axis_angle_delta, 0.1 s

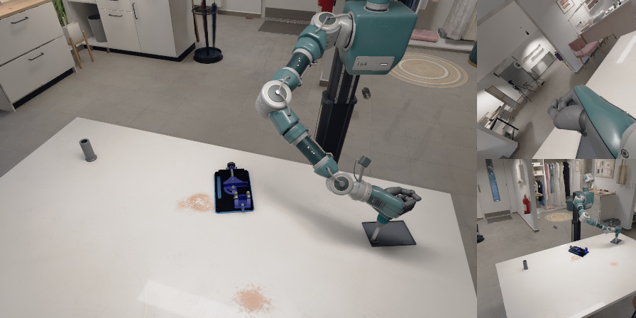R 553 61 194, -33 92 -19, 94 33 -3, 0, tips 34 65 102, 21 42 64, 5 37 68, -9 30 68, -21 28 67. Base. Camera 1165 -444 886, -75 -1 -66, -2 100 0

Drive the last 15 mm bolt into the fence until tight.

position: -0.1 -0.1 0.2; rotation: -0.94 -0.34 -0.10 0.4; thumb: 0.0 0.1 0.0; index: -0.3 0.0 -0.1; middle: -0.1 0.5 -1.4; ring: -0.2 1.3 -1.8; little: 0.0 1.1 -2.0
base: 0.0 0.0 0.0
